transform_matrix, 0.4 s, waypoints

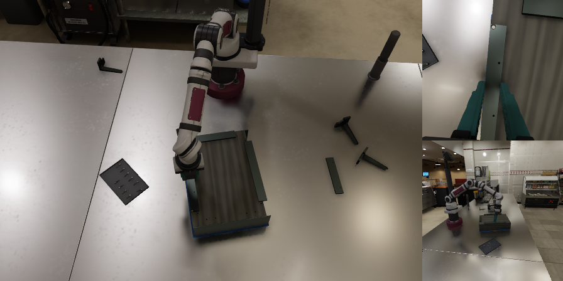R 468 -73 95, -17 -4 -99, -25 97 0, 25. Camera 981 36 1108, -54 -5 -84, -8 100 0
matrix: -0.955 -0.246 -0.167 0.468 -0.243 0.969 -0.039 -0.073 0.171 0.003 -0.985 0.095; gripper: 0.025

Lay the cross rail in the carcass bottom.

matrix: -0.954 -0.249 -0.165 0.468 -0.245 0.969 -0.040 -0.072 0.170 0.002 -0.985 0.100; gripper: 0.000
